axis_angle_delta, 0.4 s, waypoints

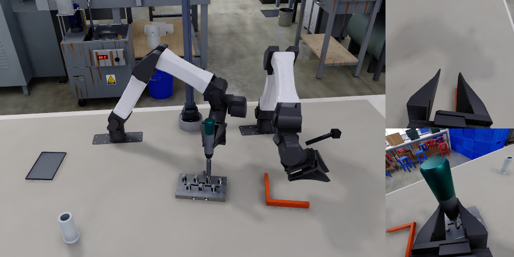R 369 31 184, 88 -29 -37, -31 -95 0, 30. L 457 384 107, 19 58 -79, 95 -31 0, 40. Camera 1211 -80 847, -81 6 -58, 8 100 -1

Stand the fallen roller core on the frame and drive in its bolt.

right position: 0.0 0.0 -0.3; rotation: -0.96 0.29 0.03 0.2; gripper: 2.1
left position: 0.0 0.0 -0.1; rotation: 0.02 0.07 -1.00 0.7; gripper: 4.0
